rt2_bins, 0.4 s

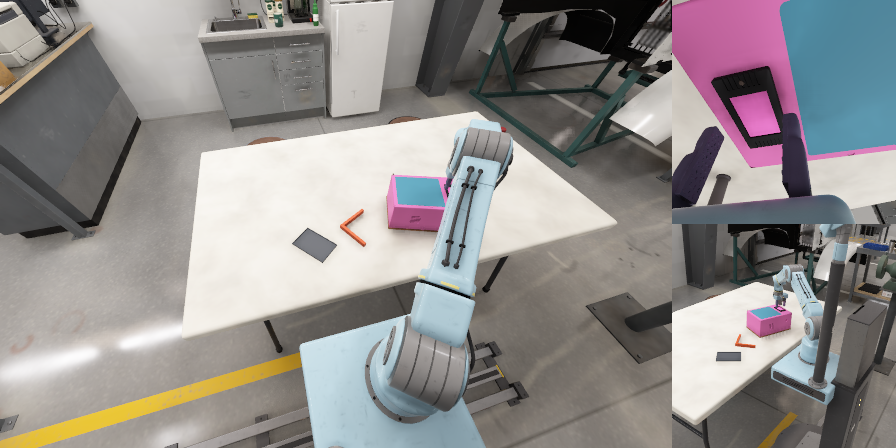R 583 -419 925, 0 0 -100, 33 94 0, 57. Base. Camera 14 166 1566, 61 -16 -78, -25 -97 0

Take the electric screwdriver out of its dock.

0 127 128 137 128 128 128 54 128 128 128
